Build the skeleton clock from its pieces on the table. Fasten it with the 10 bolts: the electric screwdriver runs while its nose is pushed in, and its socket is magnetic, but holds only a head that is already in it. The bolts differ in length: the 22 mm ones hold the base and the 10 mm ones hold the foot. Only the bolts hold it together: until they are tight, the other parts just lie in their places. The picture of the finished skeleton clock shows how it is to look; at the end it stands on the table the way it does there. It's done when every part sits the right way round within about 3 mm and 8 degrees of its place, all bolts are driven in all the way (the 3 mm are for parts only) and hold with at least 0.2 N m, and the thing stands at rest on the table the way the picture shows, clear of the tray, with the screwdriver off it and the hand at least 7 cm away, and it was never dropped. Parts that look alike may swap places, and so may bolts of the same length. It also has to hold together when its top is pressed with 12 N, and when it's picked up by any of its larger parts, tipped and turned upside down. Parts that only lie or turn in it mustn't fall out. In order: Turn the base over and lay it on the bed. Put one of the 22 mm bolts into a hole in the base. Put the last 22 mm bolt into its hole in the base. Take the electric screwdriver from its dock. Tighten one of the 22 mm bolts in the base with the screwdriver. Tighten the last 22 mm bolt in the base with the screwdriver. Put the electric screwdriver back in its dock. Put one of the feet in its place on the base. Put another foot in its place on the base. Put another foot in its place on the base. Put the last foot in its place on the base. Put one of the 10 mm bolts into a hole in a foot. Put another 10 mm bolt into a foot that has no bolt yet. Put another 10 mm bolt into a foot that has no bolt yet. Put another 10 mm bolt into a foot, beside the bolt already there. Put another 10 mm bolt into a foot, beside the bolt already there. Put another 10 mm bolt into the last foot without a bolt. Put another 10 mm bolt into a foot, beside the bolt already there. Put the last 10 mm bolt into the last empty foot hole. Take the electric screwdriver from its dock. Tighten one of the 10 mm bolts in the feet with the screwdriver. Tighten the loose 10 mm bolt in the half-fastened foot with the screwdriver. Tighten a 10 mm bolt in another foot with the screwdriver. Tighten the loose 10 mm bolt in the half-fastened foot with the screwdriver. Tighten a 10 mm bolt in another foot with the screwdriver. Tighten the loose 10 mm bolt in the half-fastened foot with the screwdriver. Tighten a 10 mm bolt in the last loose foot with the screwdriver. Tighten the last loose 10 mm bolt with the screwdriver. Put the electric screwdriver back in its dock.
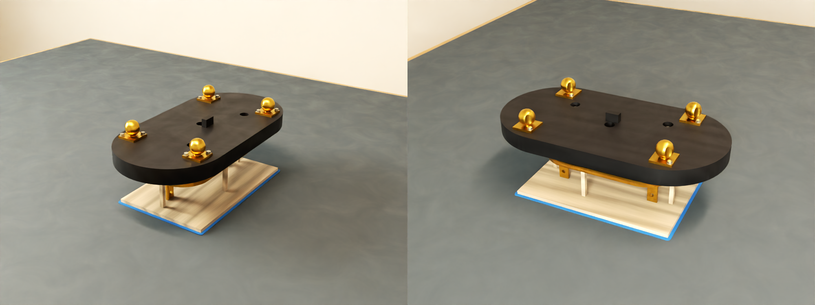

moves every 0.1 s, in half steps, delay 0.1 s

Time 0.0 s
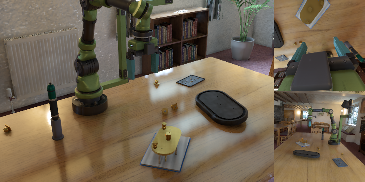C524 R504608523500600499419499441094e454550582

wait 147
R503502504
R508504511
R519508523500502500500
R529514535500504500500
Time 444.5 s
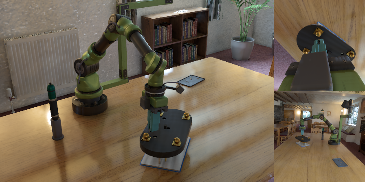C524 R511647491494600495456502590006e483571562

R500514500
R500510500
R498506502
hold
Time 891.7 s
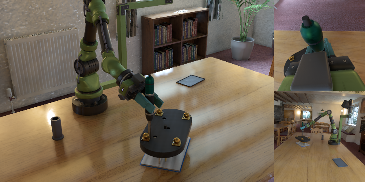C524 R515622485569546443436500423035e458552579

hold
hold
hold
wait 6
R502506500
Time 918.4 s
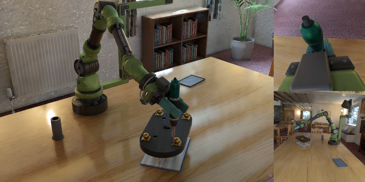C524 R534621473569545443436500423035e469559570

hold
hold
hold
hold
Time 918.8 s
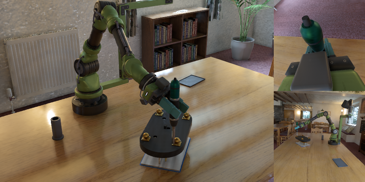C524 R534621473569545443436500423035e469559570

hold
hold
hold
hold
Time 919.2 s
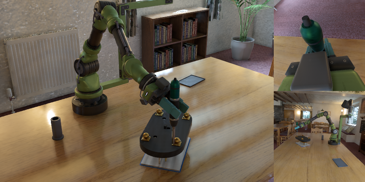C524 R534621473569545443436500423035e469559570

hold
R502508500
hold
hold
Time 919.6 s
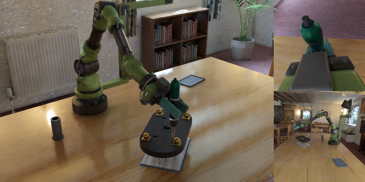C524 R534621473569545443436500423035e469559570

hold
hold
hold
hold
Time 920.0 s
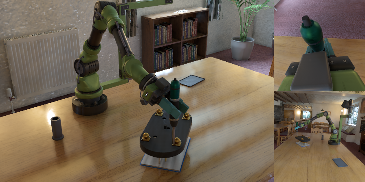C524 R534621473569545443436500423035e469559570

hold
hold
hold
hold
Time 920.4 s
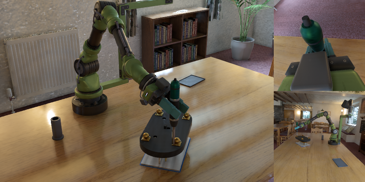C524 R534621473569545443436500423035e469559570

hold
hold
hold
hold
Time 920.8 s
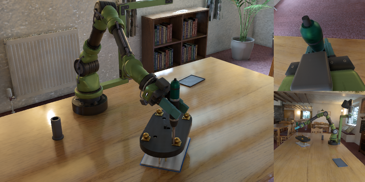C524 R534621473569545443436500423035e469559570

R500506500
hold
hold
hold
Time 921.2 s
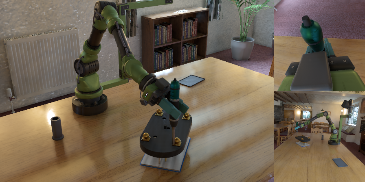C524 R534622473569545443436500423035e469559570

hold
hold
hold
R502506500
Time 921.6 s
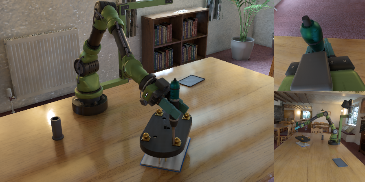C524 R534622473569545443436500423035e469559569

hold
R502506498
hold
hold
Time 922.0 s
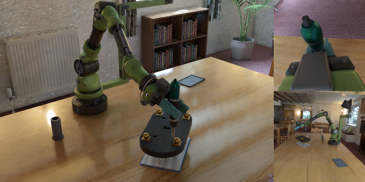C524 R534622473569545443437500423035e469559569

R502504498500502500500
hold
hold
hold
